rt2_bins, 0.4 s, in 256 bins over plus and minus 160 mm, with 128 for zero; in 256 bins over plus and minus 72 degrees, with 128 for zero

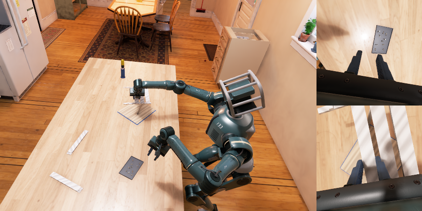R 660 -351 145, 7 -42 -90, -99 -16 0, 30. L 505 230 198, 29 -1 -96, 85 -46 26, 35. Base. Camera 536 954 1180, -3 -77 -64, -100 -3 9

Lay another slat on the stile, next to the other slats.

0 128 128 128 128 128 127 151 128 128 128 128 128 128 174 128 128 128
